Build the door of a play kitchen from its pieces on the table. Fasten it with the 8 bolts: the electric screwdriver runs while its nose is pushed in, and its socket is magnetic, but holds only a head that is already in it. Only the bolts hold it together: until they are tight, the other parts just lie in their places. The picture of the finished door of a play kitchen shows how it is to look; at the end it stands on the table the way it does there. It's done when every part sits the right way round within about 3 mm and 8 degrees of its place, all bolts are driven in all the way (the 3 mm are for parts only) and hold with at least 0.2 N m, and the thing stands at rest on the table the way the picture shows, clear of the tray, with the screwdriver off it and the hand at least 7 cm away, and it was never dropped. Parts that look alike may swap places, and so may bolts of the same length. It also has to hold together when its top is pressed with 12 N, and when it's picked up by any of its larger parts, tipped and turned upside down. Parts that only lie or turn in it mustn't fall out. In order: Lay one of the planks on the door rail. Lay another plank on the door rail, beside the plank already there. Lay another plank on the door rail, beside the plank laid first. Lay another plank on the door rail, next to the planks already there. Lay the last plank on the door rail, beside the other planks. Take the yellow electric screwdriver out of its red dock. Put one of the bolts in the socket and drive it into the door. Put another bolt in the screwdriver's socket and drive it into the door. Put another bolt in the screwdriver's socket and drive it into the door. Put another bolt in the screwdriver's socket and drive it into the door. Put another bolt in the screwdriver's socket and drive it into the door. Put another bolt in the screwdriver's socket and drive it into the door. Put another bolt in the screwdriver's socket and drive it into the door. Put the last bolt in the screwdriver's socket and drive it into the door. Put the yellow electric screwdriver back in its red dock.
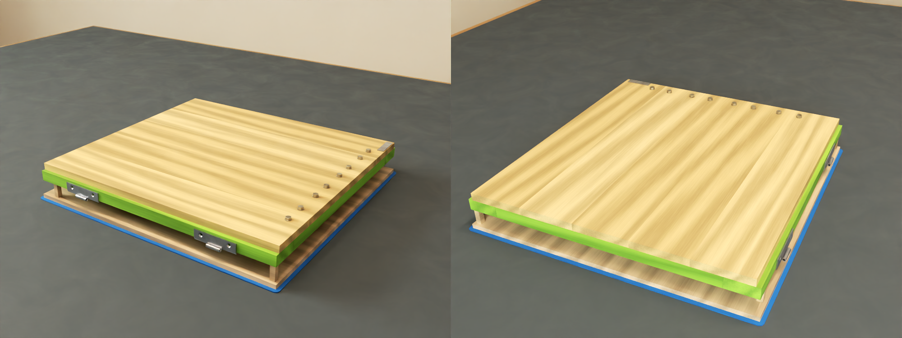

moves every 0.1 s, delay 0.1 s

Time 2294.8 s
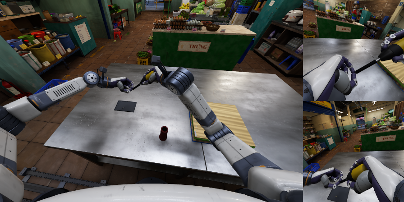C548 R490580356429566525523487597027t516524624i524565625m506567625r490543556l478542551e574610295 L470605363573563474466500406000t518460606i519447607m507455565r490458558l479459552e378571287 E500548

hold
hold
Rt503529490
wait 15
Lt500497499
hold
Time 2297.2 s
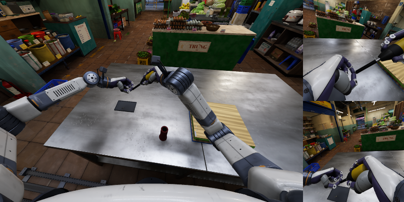C548 R490580356429566525523487597027t515524624i524565625m506567625r490543556l478542551e574610295 L470605363573563474466500406000t518460606i519447607m507456565r490458558l479459552e378571287 E500548

hold
hold
Lt500498499
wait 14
Rt503529490
hold
hold
hold
hold
hold
hold
hold
hold
L501499500
Le500495502
hold
hold
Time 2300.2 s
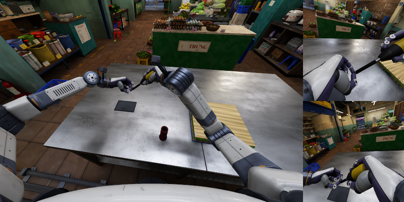C548 R490579356429566525523487597027t515524624i524565625m506567625r490543556l478542551e574610295 L470604363573564474466500406000t518460606i519447607m507456565r490458558l479459552e378570287 E500548

L500499499
hold
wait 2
Li501504497
hold
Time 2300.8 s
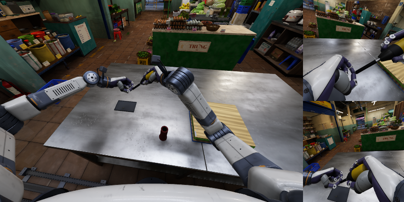C548 R490579356429566525522487597027t515524624i524565625m506567625r490543556l478542551e574610296 L470604363573563474466500406000t518460606i519447607m507456565r490458558l479459552e378570287 E500548

hold
hold
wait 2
Lt500497499i501505497
Lt501493497i502508495
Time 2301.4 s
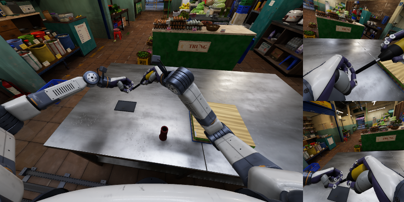C548 R490579356429566525522487597027t515524624i524565625m506567625r490543556l478542551e574610296 L470604363573563474466500406000t518460606i519447607m507456565r490458558l479459552e378570287 E500548

Lt501491495i502510493m500500499r500499499l500500499
L501500500t501491495
L502499500t502490494r500499499l500499499
L502499500i501510493m500500499
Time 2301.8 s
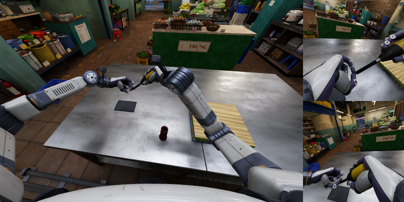C548 R491579356429566525522487597027t515524624i524565625m506567625r490543556l478542551e574610296 L471604363573563474466500406000t517460606i520447607m507455564r490457557l478459552e378570287 E500548

L503497499r499500499
L504496498
L504496498
L505495498
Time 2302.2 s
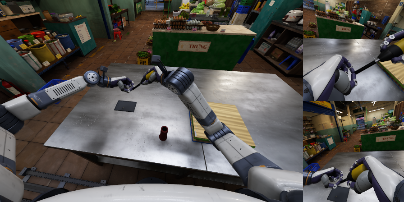C548 R491579356429566525523487597027t515524624i524565625m506567625r490543556l478542551e574610296 L471604363573563474467499406000t517460606i519447607m507455563r490457556l478458551e378570287 E500548

L505495498
L504495498499499501500
L504495498499498503500t502490495
L503496499499498504500
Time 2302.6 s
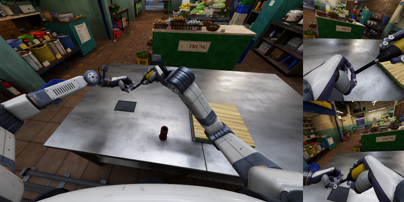C548 R491579356429566525523487597027t515524624i524565625m506567625r490543556l478542551e574610296 L472603363572564474468498405000t517459605i519447608m507456563r489457556l478458551e378568288 E500548

L503496499500498504500t502491496
Lt502492496i502510493
L502497499501501498500
L502497499501502496500
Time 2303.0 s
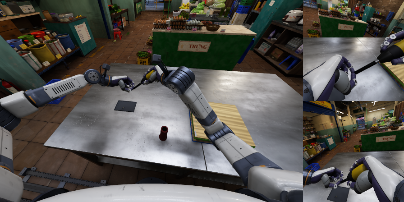C548 R491579356429566525522487597027t515524624i524564625m506567625r490543556l478542551e574610296 L472603363570567475470496405000t517459606i519447608m507456563r489457556l478458551e378566288 E500548

L503497500502503496500t502491495
L503497500502502497500
hold
Li501511492
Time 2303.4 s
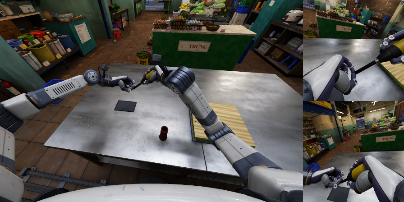C548 R491579356429566525523487597027t515524624i524564625m506567625r490543556l478542551e574610296 L472603363572564474467499406000t518459606i520447608m507456563r489457556l478458551e378569288 E500548

hold
hold
Rt505529490
hold
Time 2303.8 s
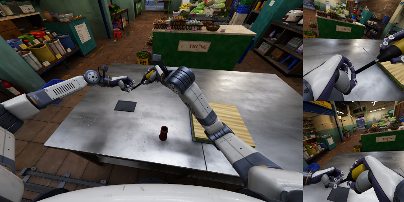C548 R491579356429566525523487597027t515524624i524564625m506567625r490543556l478542551e574610296 L472603363573564474467499406000t518459606i520447608m507456563r489457556l478458551e378569288 E500548

hold
L503497499t501494497i501509494m500499499
L502498499t501496498i500507495
L502499499t501497499i501506496
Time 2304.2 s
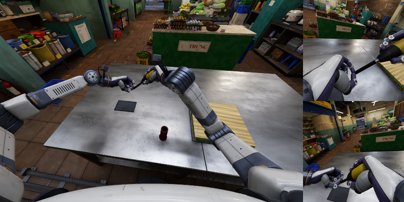C548 R491579356429566525523487597027t515524624i524564625m506567625r490543556l478542551e574610296 L472603363573564474467499406000t517459606i519447608m507455563r489457556l478458551e378569288 E500548

L501499500t501498500i501504497m500500501
L501499500t501499500l500501500
L500500500m500501502r500500501l500501501
L499501500i501503498m500501503r500501502l501501502
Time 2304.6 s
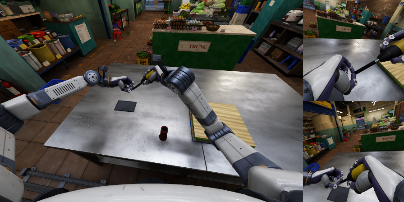C548 R491579356429566525523487597027t516524624i524564625m506567625r490543556l478542551e574610296 L472603363573564474467499406000t517459606i519447608m507455563r489457556l478458551e378569287 E500548

L497503501t501499500m500501503r500501503
Rt503529490 L496504501i500502498m500500503l501501502
L495506501r500500502l500501502
L494507502m500500502
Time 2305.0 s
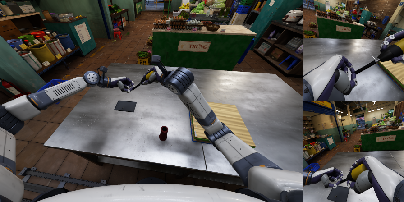C548 R490580356429566525522487597027t516524624i524565625m506567625r490543556l478542551e574610296 L471604363573563474467499406000t518460606i519447608m507456566r490458559l479459553e378570287 E500548

L493507502t500499500r500501502
L494505502m500501502l501500501
hold
L500501500t500499499i500500501
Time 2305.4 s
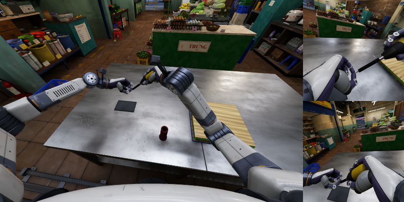C548 R490580356429566525523487597027t516524624i524565625m506567625r490543556l478542551e574610295 L468607364573564474467499406000t518459606i519448607m507457569r490459561l479460555e378572286 E500548

Ll500500501
L500500500
L499499500i500501500
hold
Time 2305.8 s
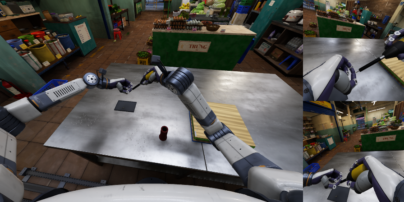C548 R490579356429566525523487597027t516524624i524565625m506567625r490543556l478542551e574610295 L468607364573564474467499406000t518459606i519447608m507457569r490459562l479460556e378572287 E500548

hold
Lm500500501
hold
Lr500500501
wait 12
Rm501487495
hold
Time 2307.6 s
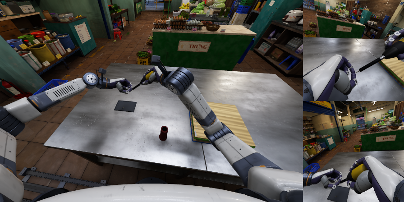C548 R490579356429566525523487597027t516524624i524565625m506567625r490543556l478542551e574610295 L468607364573564474467499406000t518459606i519448608m507457570r490459562l479460556e378572286 E500548

hold
hold
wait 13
Rt504530490
hold
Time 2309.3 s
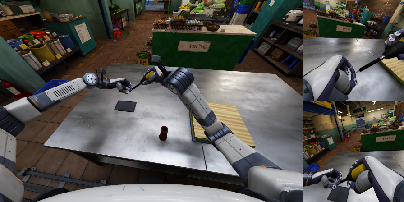C548 R490579356429566525523487597027t516524624i524565625m507567625r490543556l478542551e574610295 L468607364573564474467499406000t518459606i519448608m507457570r490459562l479460556e378572286 E500548

Rm499487495
hold
hold
hold
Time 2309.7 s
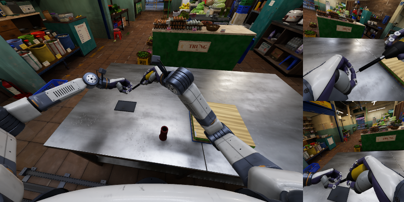C548 R490579356429566525523487597027t516524624i524565625m506567625r490543556l478542551e574610295 L468607364573564474467499406000t518459606i519448608m507457570r490459562l479460556e378572286 E500548

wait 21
L499500500
R509497499500499498500 L490502503500499501500t500501500i500499500m500499501l500500501
R521495498499498496500 L477504505501498503500t499504500i499496500m500500502r500500502l500500502
R533501499498496493500 L472507503502495507500t499506500i499493500l500501503
R540511502497494490500 L474510499503492511500t500506500i499494500m499500502r500500502
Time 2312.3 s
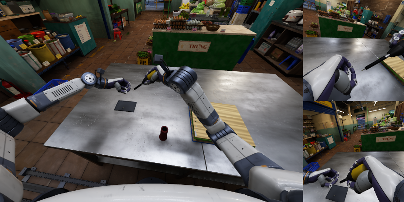C548 R496579356431568523520487597027t516524624i524565625m506567625r490543556l478542551e580608295 L462608366571566476469499405000t518461606i519445608m507457571r490459564l478460558e375571284 E500548

R545518503497494488500 L478511495504490514500t500504501m499500502r500500502
R546520504497493488500 L481512494504489515500i500498500m500500502
R545519504497493488500 L484513495503489515500
R545518505497493488500 L486515496501489515500e496485497
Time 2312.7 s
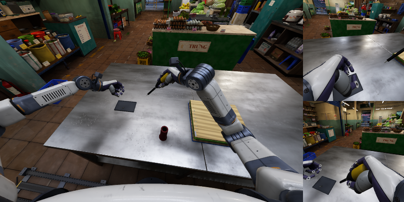C548 R515587357442580514509489599027t516524624i524565625m506567625r490543556l478542551e596605289 L452614365559580490484500401003t517466606i518440608m506457574r490459566l478461559e371564279 E500548

R545517504497493487500 L489516497500489515500
R545515504498493487500 L492516498500490515500
R546510504499493486500 L495518498500490516500
R547506504499493486500 L495519498500489516500
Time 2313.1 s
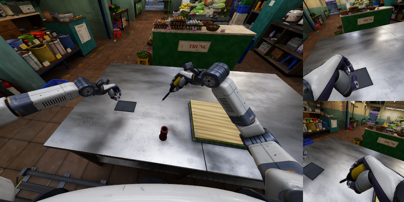C548 R534595358456590506497492600027t516524624i524565625m506567625r490543556l478542551e608599283 L447621364542591498499498400003t517466607i518440608m507457574r490459566l478461559e371562281 E500548

R547502504499493486500 L495519499500489515500
R548500504499492486500 L495518499500489515500
R548498504500492486500 L496518499499489516500
R546499503500493486500 L496518498499489516500
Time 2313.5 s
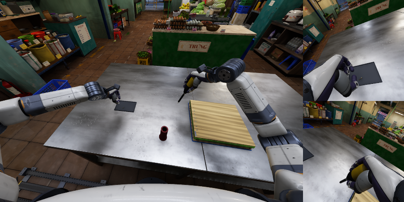C548 R555596360475597501484495599027t516524624i524565625m506567625r490543556l478542551e617592279 L444630363521598503515499401003t517466607i518440608m507457574r490459566l478461559e376565286 E500548

R541503502500494487500 L496522498500490515500e517506519
R535508501500495489500 L496527498500491513500
R521513501500496493500 L498527500500494509500
R509518500 L500525500
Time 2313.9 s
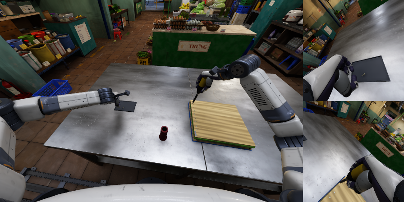C548 R572599361492600500475498597027t516524624i524565625m506567625r490543556l478542551e622588275 L442639363501600503529503404003t517466607i518440608m507457574r490459566l478461559e382569293 E500548

R501514500t502529490 L500516500
hold
hold
Rt502530490
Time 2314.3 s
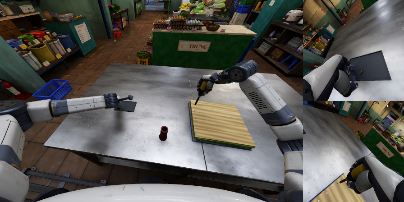C548 R573604361493600500474499597027t516524624i524565625m506567625r490543556l478542551e622589273 L442645363499600503530504405003t517466607i518440608m507457574r490459566l478461559e383571293 E500548

hold
hold
hold
hold
hold
hold
hold
hold
hold
hold
hold
hold
hold
hold
hold
hold
hold
Rt502529490
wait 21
Rt501529490
hold
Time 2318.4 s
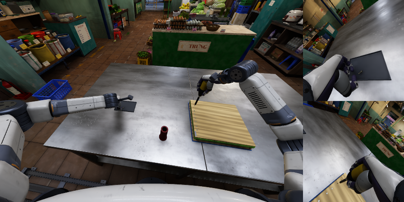C548 R573604361493600500474499597027t516524624i524565625m506567625r490543556l478542551e622589273 L442645363499600503530504405003t517466607i518440608m507457574r490459566l478461559e383571293 E500548

hold
Ri498488496
Rt502529490
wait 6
Rt503529490
hold
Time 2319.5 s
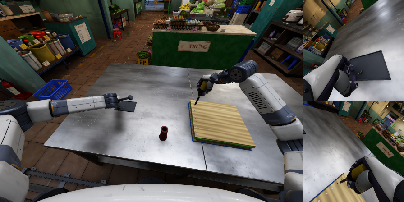C548 R573604361493600500474499597027t516524624i524565625m506567625r490543556l478542551e622589273 L442645363499600503530504405003t517466607i518440608m507457574r490459566l478461559e383571293 E500548

hold
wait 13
R499499499
R498500498
R497500497
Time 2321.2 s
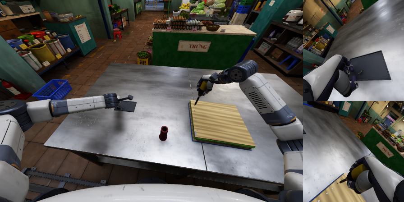C548 R573604361493600500474499597027t516524624i524565625m506567625r490543556l478542551e622589273 L442645363499600503530504405003t517466607i518440608m507457574r490459566l478461559e383571293 E500548

R497500496
R498501497
R499502499
R500502500
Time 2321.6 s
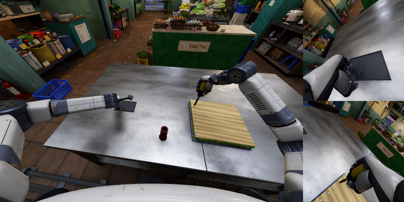C548 R572604360493600500474498597027t516524624i524565625m506567625r490543556l478542551e622589272 L442645363499600503530504405003t517466607i518440608m507457574r490459566l478461559e383571293 E500548

R500503500
R500503499
R500503499
R500499500
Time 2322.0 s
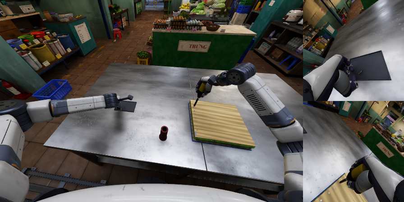C548 R572606360493600500474498597027t516524624i524565625m506567625r490543556l478542551e622590272 L442645363499600503530504405003t517466607i518440608m507457574r490459566l478461559e383571293 E500548

hold
hold
hold
hold
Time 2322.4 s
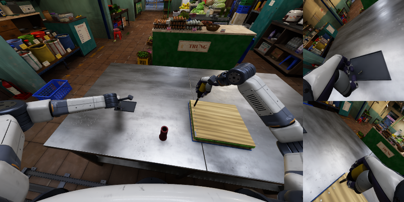C548 R572606360493600499474499597027t516524624i524565625m506567625r490543556l478542551e622590272 L442645363499600503530504405003t517466607i518440608m507457574r490459566l478461559e383571293 E500548

hold
hold
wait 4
R500500499
R500501499
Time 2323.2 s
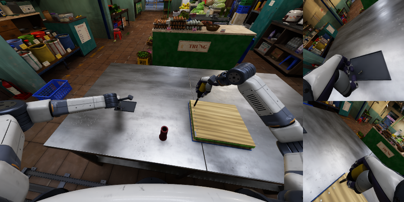C548 R572606360493600500474499597027t516524624i524565625m506567625r490543556l478542551e622590272 L442645363499600503530504405003t517466607i518440608m507457574r490459566l478461559e383571293 E500548

R500502500
R500502500
R500502500
R500502499
